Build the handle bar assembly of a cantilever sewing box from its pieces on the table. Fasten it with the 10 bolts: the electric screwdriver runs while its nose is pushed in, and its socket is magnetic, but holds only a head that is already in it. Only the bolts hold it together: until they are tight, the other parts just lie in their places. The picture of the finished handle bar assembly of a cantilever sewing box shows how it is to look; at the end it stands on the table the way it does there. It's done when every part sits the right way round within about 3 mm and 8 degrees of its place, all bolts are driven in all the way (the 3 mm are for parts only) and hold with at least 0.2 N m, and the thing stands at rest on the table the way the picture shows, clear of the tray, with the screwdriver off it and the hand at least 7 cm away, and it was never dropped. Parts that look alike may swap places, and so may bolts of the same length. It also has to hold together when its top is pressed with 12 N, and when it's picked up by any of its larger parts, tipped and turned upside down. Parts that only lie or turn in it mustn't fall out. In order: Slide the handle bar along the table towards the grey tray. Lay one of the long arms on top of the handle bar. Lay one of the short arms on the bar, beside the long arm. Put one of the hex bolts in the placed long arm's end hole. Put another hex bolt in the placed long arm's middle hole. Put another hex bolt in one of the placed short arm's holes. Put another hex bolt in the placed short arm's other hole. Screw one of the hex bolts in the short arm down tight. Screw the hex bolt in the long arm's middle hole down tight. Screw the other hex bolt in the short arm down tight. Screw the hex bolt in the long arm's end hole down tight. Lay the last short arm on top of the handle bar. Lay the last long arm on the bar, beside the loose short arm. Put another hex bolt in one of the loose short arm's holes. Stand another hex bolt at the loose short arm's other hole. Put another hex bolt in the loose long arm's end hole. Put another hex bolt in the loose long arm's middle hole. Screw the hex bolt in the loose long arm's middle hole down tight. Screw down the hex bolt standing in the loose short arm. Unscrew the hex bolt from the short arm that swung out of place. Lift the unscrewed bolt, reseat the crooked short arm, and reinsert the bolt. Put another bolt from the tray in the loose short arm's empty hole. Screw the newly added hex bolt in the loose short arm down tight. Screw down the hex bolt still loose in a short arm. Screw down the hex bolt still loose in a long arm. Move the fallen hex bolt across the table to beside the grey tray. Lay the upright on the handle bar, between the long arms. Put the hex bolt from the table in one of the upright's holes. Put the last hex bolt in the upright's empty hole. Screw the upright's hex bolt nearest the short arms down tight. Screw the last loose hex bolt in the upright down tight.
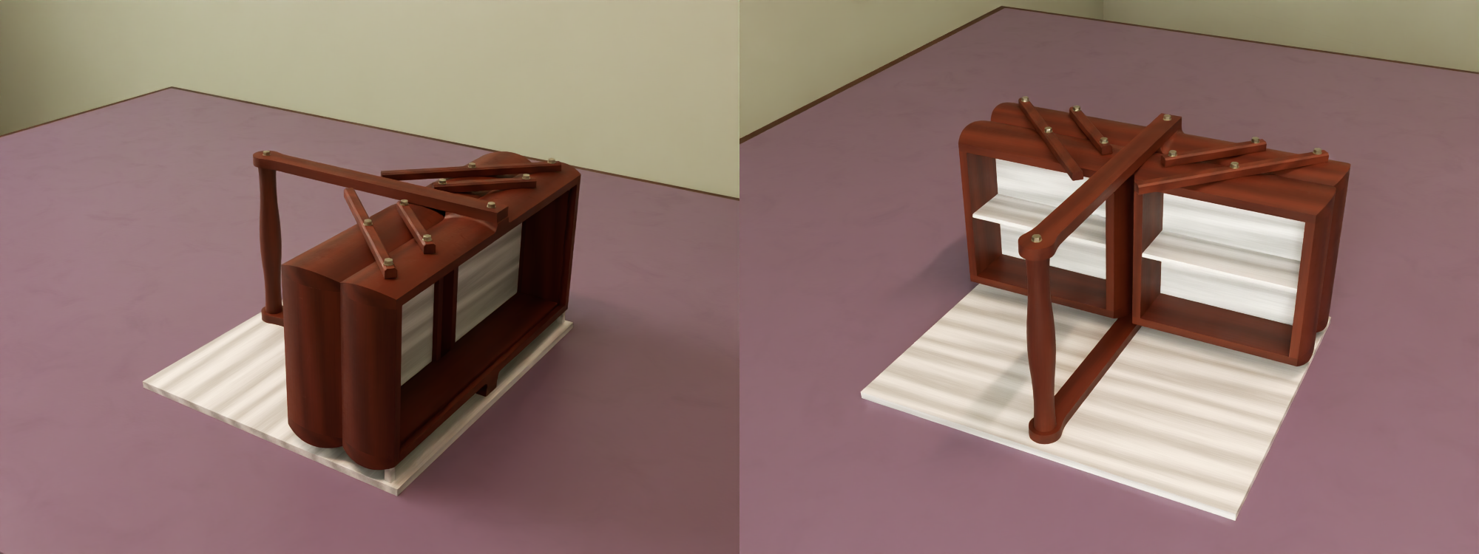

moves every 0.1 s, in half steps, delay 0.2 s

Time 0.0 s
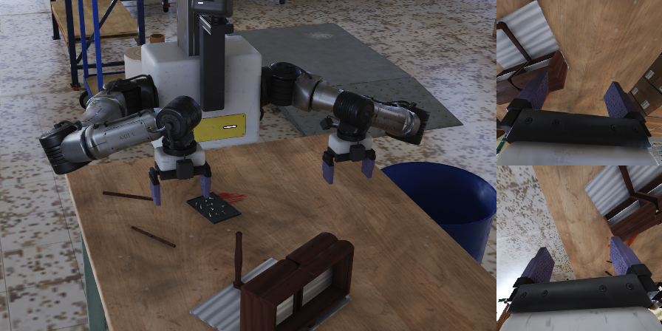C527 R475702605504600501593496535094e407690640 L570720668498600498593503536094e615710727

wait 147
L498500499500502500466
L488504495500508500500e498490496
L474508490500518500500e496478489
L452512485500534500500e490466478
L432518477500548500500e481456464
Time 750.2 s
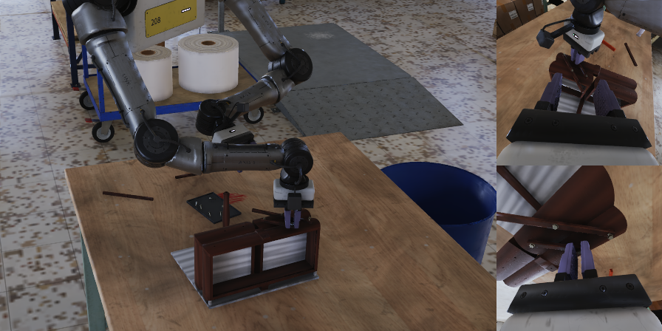C527 R538749655504600500594496535010e455689646 L510722686562538431426499433054e537692778

R500500500501382498500e509470468
R498500499500382500500
R498500499500380500500
R500500500502380501500
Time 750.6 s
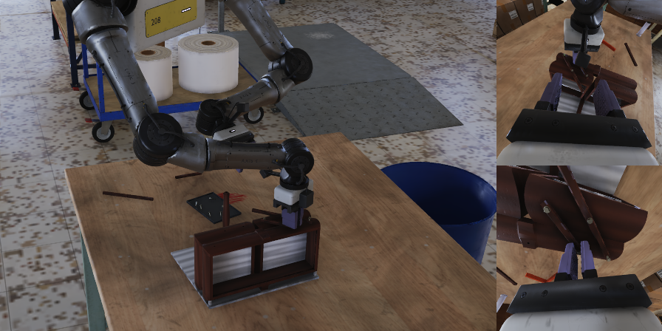C527 R537749657502600503531496595010e457683640 L510722686562538431426499433054e537691778

R500500500500382500500
R500500500500382500500
R499500502500380500500
R500500500500380500500e513472482
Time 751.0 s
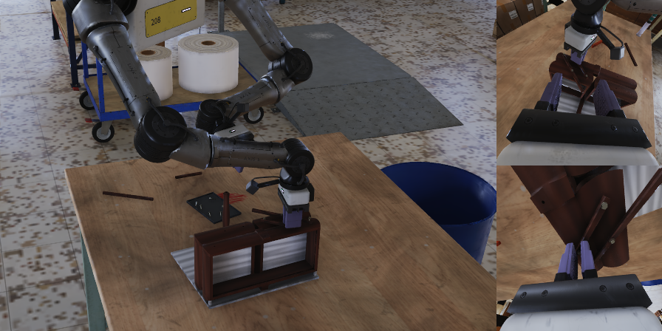C527 R536749658499600504455496589010e460678637 L510722686562538431426499433054e537691778

R500500500500382500500
R500500500500382500500
R500498500500382500500
R500498500500382500500
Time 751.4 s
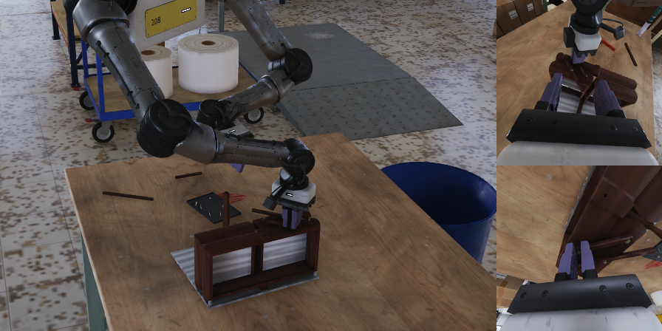C527 R534749657496600502402496521010e462673633 L510722686562538431426499433054e537692778

R500498500500380500500
R501500498500380500500e515474492
R501500498500382500500
R503498500500382500500
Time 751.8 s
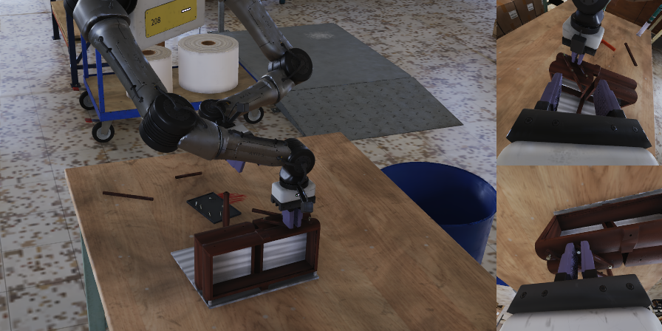C527 R534749655497600498423496437010e465668631 L510722686562538431426499433054e537692778

R502500501500380500490
R500500500500380500500
R498500499500400500500
R500500500500446500500
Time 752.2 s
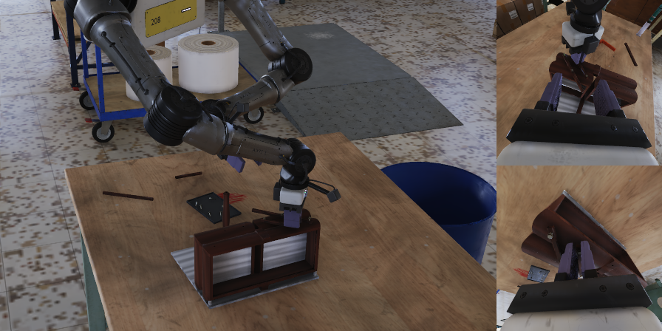C527 R535749654500600496501496400010e467664631 L510722686562538431426499433054e537691778

hold
hold
hold
hold
